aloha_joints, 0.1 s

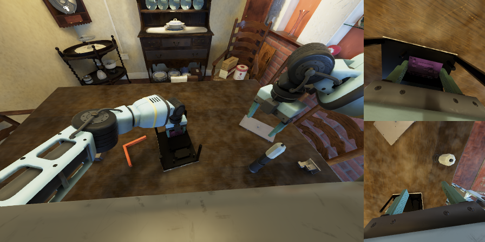R joints 101 64 -72 121 -87 102 125, 399 -301 292, 0 0 -100, -93 -38 0, 85. L joints 92 -2 -104 49 86 -71 -113, 552 5 36, -1 2 -100, 22 -97 -2, 79. Torso joints 470. Base. Camera 148 -5 625, 64 -4 -77, -6 -100 0
[1.612, -0.029, -1.815, 0.856, 1.499, -1.235, -1.980, 0.72, 1.760, 1.110, -1.255, 2.115, -1.512, 1.772, 2.182, 0.77, 0.470, 0.000, 0.000, 0.000]

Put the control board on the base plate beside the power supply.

[1.612, -0.029, -1.815, 0.856, 1.499, -1.235, -1.980, 0.85, 1.760, 1.110, -1.255, 2.115, -1.512, 1.772, 2.182, 0.77, 0.470, 0.000, 0.000, 0.000]
